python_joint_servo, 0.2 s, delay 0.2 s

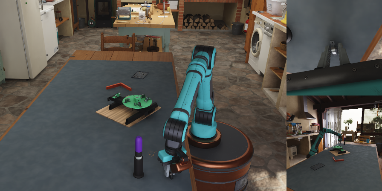R joints -73 28 82 -4 74 -47, 323 796 18, 4 -7 -100, -86 -51 0, 21. Base. Camera 379 1782 846, 6 -90 -43, -100 -7 1
arm.servo_j([-1.270, 0.483, 1.428, -0.071, 1.288, -0.814])
arm.gripper.move(0.021)
base.move(0.000, 0.000, 0.000)

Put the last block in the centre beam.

arm.servo_j([-1.269, 0.482, 1.428, -0.071, 1.289, -0.815])
arm.gripper.move(0.007)
